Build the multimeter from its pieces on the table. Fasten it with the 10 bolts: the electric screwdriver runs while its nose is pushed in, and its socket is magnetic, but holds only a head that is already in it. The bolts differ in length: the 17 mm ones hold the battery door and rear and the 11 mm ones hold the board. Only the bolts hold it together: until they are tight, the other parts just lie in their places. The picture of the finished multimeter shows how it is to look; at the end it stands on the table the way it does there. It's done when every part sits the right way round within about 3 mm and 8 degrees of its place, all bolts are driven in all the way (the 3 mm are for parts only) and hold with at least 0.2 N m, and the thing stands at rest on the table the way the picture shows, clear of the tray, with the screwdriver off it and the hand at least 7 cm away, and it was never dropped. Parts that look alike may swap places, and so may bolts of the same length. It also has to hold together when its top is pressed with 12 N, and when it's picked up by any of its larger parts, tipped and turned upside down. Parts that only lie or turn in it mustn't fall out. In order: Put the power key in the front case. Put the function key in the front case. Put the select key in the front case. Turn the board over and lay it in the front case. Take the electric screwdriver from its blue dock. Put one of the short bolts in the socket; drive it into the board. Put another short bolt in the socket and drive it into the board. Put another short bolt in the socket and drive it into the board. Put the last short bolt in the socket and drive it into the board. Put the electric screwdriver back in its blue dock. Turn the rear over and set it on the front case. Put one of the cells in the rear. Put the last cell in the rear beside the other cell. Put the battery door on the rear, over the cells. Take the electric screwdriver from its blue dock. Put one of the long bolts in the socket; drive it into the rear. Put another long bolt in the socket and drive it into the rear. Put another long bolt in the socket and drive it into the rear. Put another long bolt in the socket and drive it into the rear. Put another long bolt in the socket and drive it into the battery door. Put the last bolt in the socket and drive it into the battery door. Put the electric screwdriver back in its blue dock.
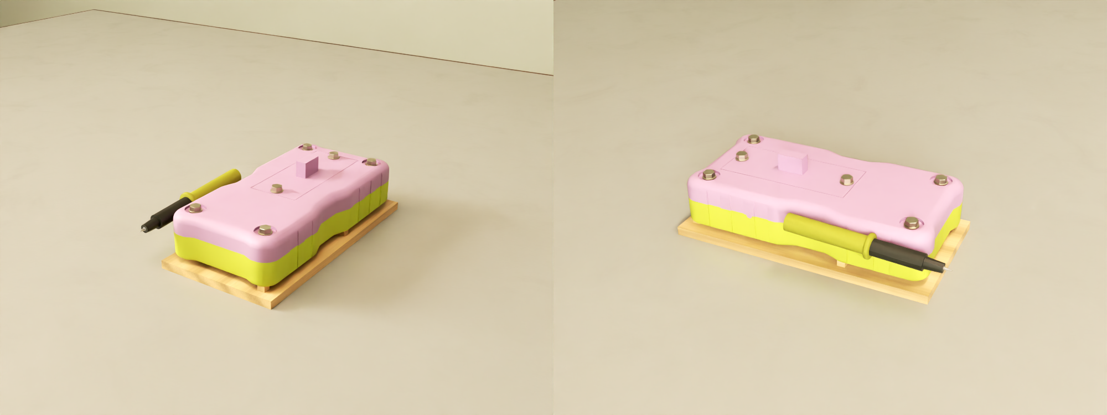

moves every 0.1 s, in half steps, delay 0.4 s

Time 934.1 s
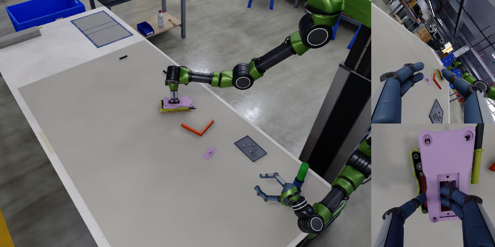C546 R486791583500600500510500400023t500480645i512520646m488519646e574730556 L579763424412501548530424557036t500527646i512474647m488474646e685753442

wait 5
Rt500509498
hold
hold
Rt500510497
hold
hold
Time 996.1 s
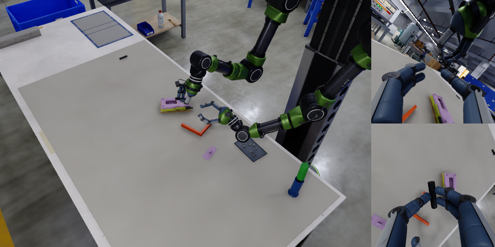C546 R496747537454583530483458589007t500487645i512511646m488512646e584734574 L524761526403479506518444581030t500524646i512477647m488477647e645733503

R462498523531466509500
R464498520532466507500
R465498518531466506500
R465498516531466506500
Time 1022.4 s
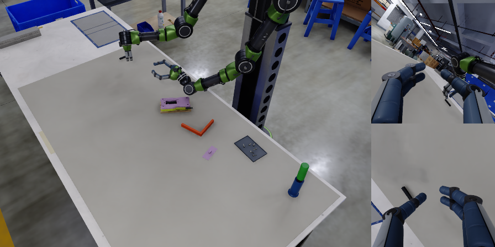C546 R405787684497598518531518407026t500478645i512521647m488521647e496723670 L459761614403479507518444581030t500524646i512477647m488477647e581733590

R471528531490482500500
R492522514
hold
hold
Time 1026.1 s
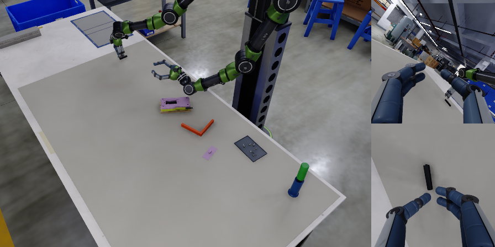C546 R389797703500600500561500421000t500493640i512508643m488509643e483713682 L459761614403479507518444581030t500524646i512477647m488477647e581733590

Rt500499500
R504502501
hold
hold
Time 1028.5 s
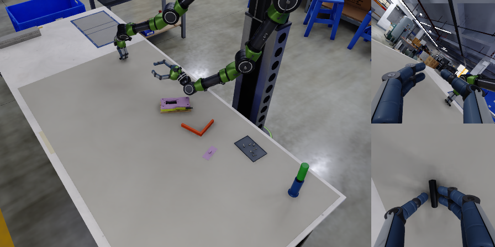C546 R392804708500600500563500423019t500481645i512517647m488518647e482713684 L459761614403479507518444581030t500524646i512477647m488477647e581733590

R504496498
hold
R506496499
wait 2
R503496500
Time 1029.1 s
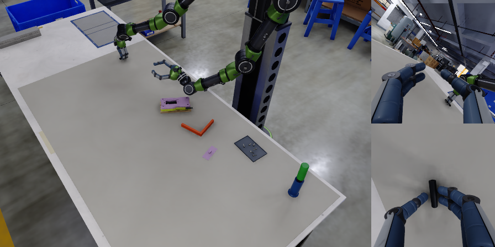C546 R392803708500600500563500422019t500481645i512517647m488518647e483713684 L459761614403479507518444581030t500524646i512477647m488477647e581733590

Rt500501500i500498500m500498500
Rt500505500i500495500m500495500
Ri500495500
Rt500505500i500495500m500495500
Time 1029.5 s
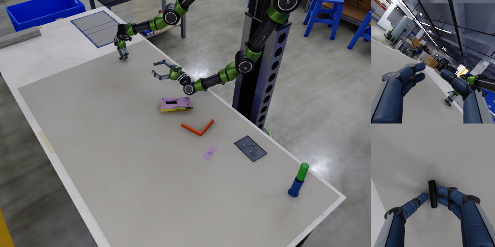C546 R393803708500600500563500422019t500482645i512517647m488517647e483713684 L459761614403479507518444581030t500524646i512477647m488477647e581733590

Rt500505500i500495500m500495500
Rt500501499i500499499m500499499
Rt500504498i500496498m500497498
Rt500508496i500493497m500494497
Rt500510496m500493497
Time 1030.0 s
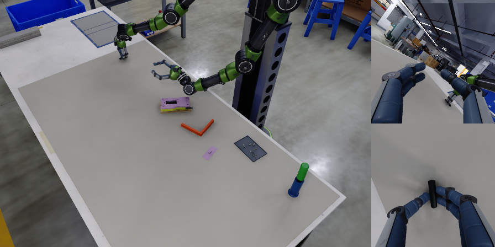C546 R393803708500600500563500422010t500486646i512513647m488513647e483713684 L459761614403479507518444581030t500524646i512477647m488477647e581733590

Ri500493497
hold
Rt500508497
hold
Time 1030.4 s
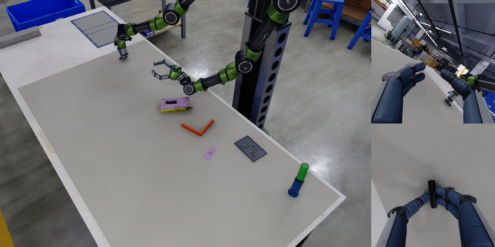C546 R393804708500600500563500422008t500487645i512512647m488512646e483713684 L459761614403479507518444581030t500524646i512477647m488477647e581733590

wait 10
R503490500e497490500 L503492500e497492500
R503478500e497478500 L503480500e497480500
R503462500e497462500 L503464500e496464499
R503446500e496444499 L503448500e494446501
R506434499e494430501 L503434500e494432501
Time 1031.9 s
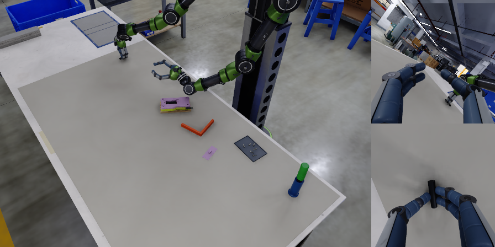C546 R393803708500600500563500423008t500487645i512512646m488512646e483713684 L459761614403479507518444581030t500524646i512477647m488477647e581733590

R506424499e494420501 L503424500e494422501
R506418499e494410501 L506418499e494412501
R506416499e494402501 L506416499e492404501
R506416499e494396501 L506418499e487396500
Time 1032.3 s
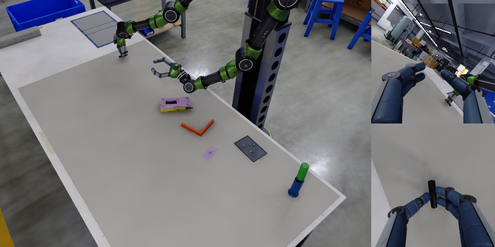C546 R392797708500600500563500422008t500487645i512512646m488512646e483706684 L459754614403478507518444581030t500524646i512477647m488477647e581726590

R506424499e494394501 L506426499e482392501
R508434499e494396501 L506436499e479394501
R508450499e494406501 L507450501e478404503
R508466499e494424501 L507466501e478420503
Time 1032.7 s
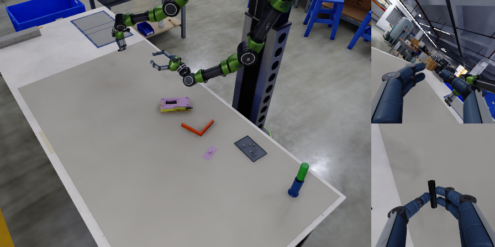C546 R392784708502600500563499422008t500487645i512512646m488512646e483696684 L459741614403477508519444581030t500524646i512477647m488477647e583716590

R508482499e494442501 Le479440501
hold
hold
hold
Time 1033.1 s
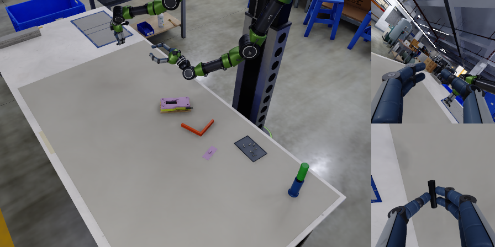C546 R392773708502600500563499422008t500487645i512512646m488512646e483686684 L459730614403477508519444581030t500524646i512477647m488477647e583706590

hold
hold
hold
hold
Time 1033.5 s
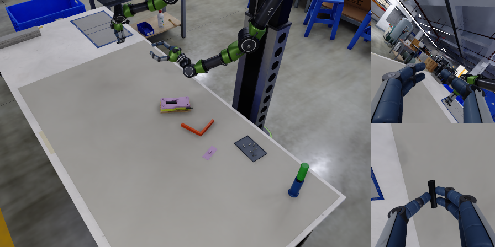C546 R393772708500600500563500423008t500487645i512512646m488512646e483682684 L459729614403479507518444581030t500524646i512477647m488477647e581701590

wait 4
R504496498 L504498498
R511496489 L509496489500498500500
R524498473500502500500 L517492475500494503500
R542502446498506499500 L531486448499488504500
R557506420496510499500 L544480425498484506500
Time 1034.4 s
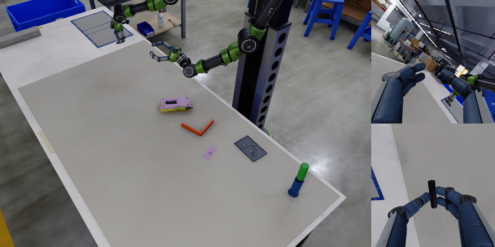C546 R393772708500600500563500422008t500487645i512512646m488512646e483682684 L459729614403479507518444581030t500524646i512477647m488477647e581701590

R568508403496514499500 L550478407499480507500
R575508398496514499500 L551476403498478509500
R577508398497514498500 L550476404498478509500
R579508396495514496500 L550474407498476509500
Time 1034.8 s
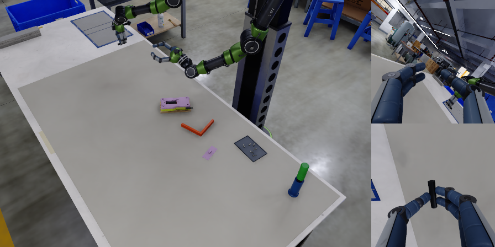C546 R398773700500600499561499421008t500487645i512512646m488512646e491689680 L463728607403477502515445582030t500524646i512477647m488477647e588704589

R579506396495514496500 L552472404498476509500
R577504395494514498500 L555470401498476509500
R576506397496514499500 L557472395498476509500
R577508398496514499500 L558474393500476510500
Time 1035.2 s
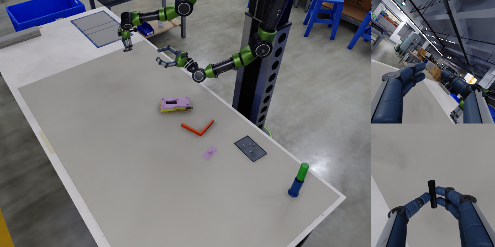C546 R411775682501600497554497416008t500487645i512512646m488512646e503697673 L471724590404473490506446584030t500524646i512477647m488477647e598706587

R579510396494514498500 L558476393500476510500
R580510395495514496500 L555476394498476509500
R579510392495514496500 L552476398498476509500
R578510394495514496500 L548478406498478509500
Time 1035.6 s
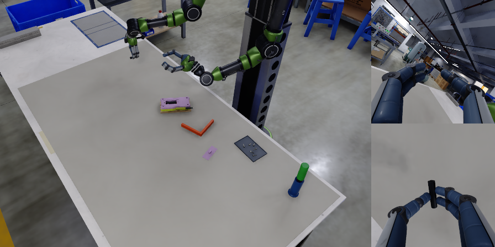C546 R424776664501600494546494412008t500487645i512512646m488512646e514701669 L480719571408468477497447585030t500524646i512477647m488477647e607707587

R580512395494514498500 L540482427499482507500
R580512398494514498500 L529488449499486504500
R582512399494514498500 L518494474
R579508399494514498500
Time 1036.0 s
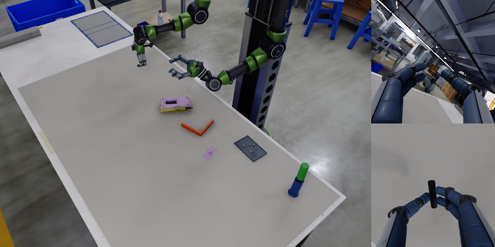C546 R437778645502600491538492408008t500487645i512512646m488512646e521703665 L489715553414463465488448584030t500524646i512477647m488477647e611707587

R577506398494514498500
R575506394495514496500
R574508393495514496500 L502498501
R573510394495514496500
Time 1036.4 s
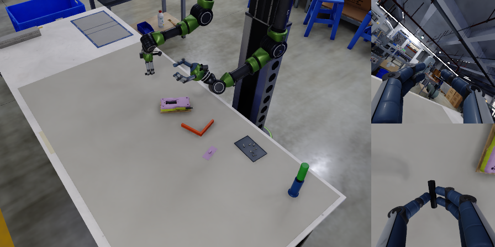C546 R451780627501599488530489405008t500487645i512512646m488512646e526704662 L493714546417462460484448584030t500524646i512477647m488477647e612707587

R573512397494514498500
R575512401494514498500
R572510402494514498500
R570512405495514496500
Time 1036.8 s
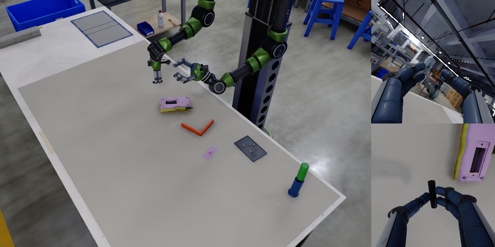C546 R464782608501599486522486403008t500487645i512512646m488512646e527703657 L493714546417462460484448584030t500524646i512477647m488477647e612707587

R559518414495512496500
R549528431495510496500
R530530458
R515528481
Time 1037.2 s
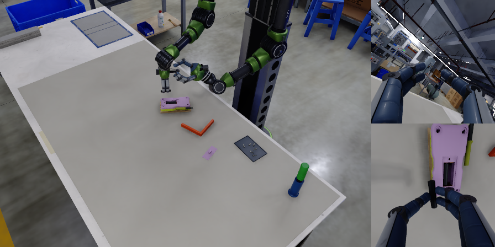C546 R476784590501599483513483402008t500487645i512512646m488512646e527701649 L493714546417462460484448584030t500524646i512477647m488477647e612707588

R504518495
R502508501
hold
hold
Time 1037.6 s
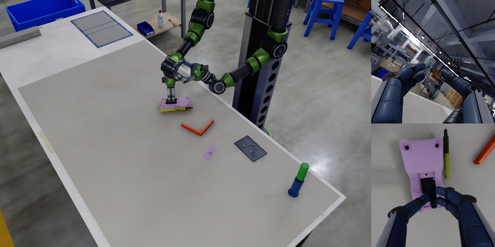C546 R482789581501598481509481402008t500487645i512512646m488512646e525698641 L493714546417462460484448584030t500524646i512477647m488477647e612707588

hold
hold
hold
hold
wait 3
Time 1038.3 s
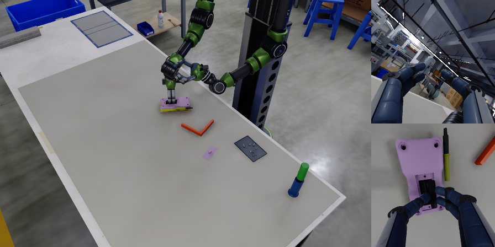C546 R482791580502598481509481402008t500487645i512512646m488512646e525698641 L493714546417462460484448584030t500524646i512477647m488477647e612707588

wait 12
R500502503
R498506503
R495508506
R492510507
R493512505i500493497
R496512502
R502510501
R502506501
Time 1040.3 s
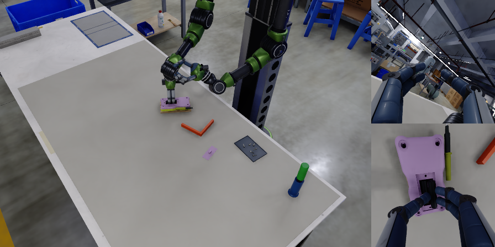C546 R482792581502598481509481402008t500487645i512512646m488512646e524697640 L493714546417462460484448584030t500524646i512477647m488477647e612707588

R503498502
hold
hold
hold
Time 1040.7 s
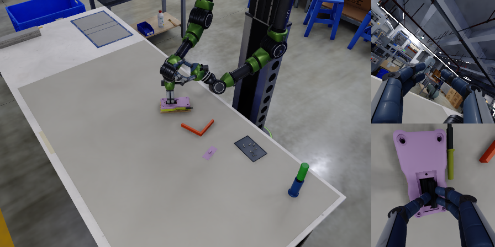C546 R481794581502598481509481402007t500488644i512512646m488512646e523696639 L493714546417462460484448584030t500524646i512477647m488477647e612707588

hold
hold
hold
hold
hold
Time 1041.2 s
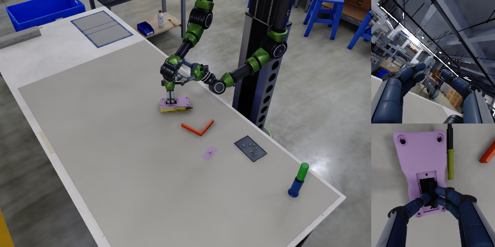C546 R481794581502598481509481402008t500487645i512512646m488512646e523697639 L493714546417462460484448584030t500524646i512477647m488477647e612707588

hold
hold
hold
hold
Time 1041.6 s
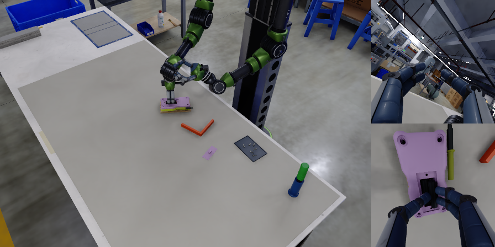C546 R481793581502598481509481402008t500487645i512512646m488512646e523697639 L493714546417462460484448584030t500524646i512477647m488477647e612707588

hold
hold
hold
hold
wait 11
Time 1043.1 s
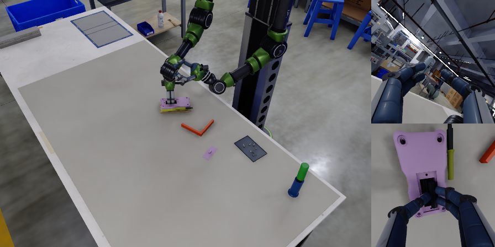C546 R481793581502598481509481402008t500487645i512512646m488512646e523697639 L493714546417462460484448584030t500524646i512477647m488477647e612707588

hold
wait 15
Rm500493497
hold
hold
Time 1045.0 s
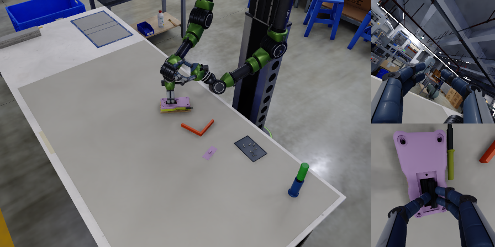C546 R481793581502598481509481402008t500487645i512512646m488512646e523697639 L493714546417462460484448584030t500524646i512477647m488477647e612707588

Rt500506498i500494498m500494498
R500498503t500503499i500497499m500498499
Rt500499500i500501500m500501500
R500500503t500498500i500502500m500502500
hold
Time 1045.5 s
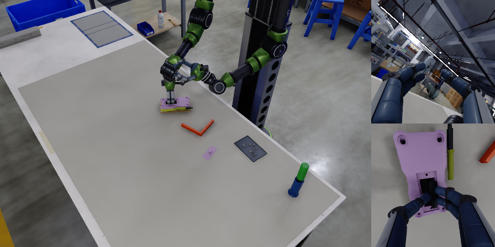C546 R481793581502598481509481402008t500487645i512512646m488512646e523697639 L493714546417462460484448584030t500524646i512477647m488477647e612707588

hold
hold
hold
hold
